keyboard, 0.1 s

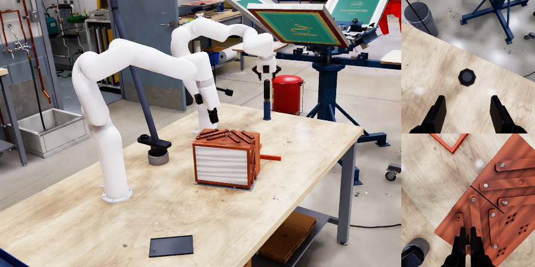R 13 637 1677, 16 99 5, 33 -1 -94, 6. L 322 637 2252, 9 87 49, 98 0 -18, 62. Camera 907, -3 39 92, 100 7 0

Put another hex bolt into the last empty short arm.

R> f5 w4 q1 x6
